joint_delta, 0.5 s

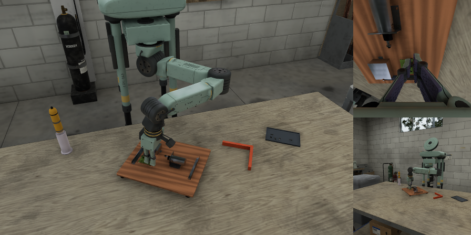R joints -44 90 85 110 80 93 -116, 663 -107 60, -11 -9 -99, 77 -64 -2, 6. Torso joints 607. Base. Camera 1392 -207 779, -78 22 -58, 28 96 -1

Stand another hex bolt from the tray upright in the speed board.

R498496507503507495501494
